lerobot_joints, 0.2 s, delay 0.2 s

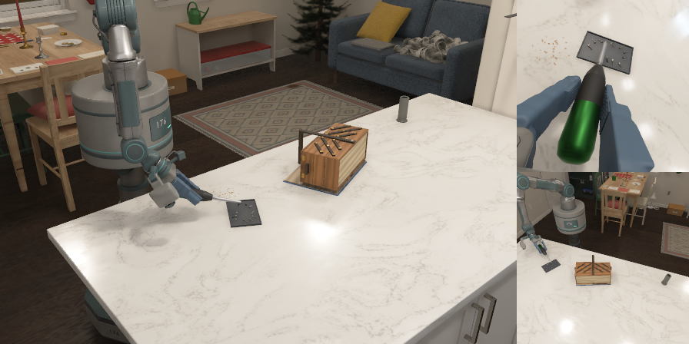R joints 55 62 111 87 41 10, 441 -305 833, 58 32 -75, 50 -87 1, 36. Torso joints 305. Base. Camera 1124 -1556 1674, -31 83 -47, 94 35 -1
{"j1.pos": 55.4, "j2.pos": 61.9, "j3.pos": 110.5, "j4.pos": 87.2, "j5.pos": 41.3, "j6.pos": 9.9, "grip.pos": 40, "t1.pos": 304.5, "forward.pos": 0.0, "left.pos": 0.0, "turn_left.pos": 0.0}

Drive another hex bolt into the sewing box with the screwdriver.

{"j1.pos": 50.6, "j2.pos": 55.4, "j3.pos": 110.6, "j4.pos": 82.9, "j5.pos": 41.8, "j6.pos": 4.8, "grip.pos": 0, "t1.pos": 304.7, "forward.pos": 0.1, "left.pos": 0.0, "turn_left.pos": 0.0}
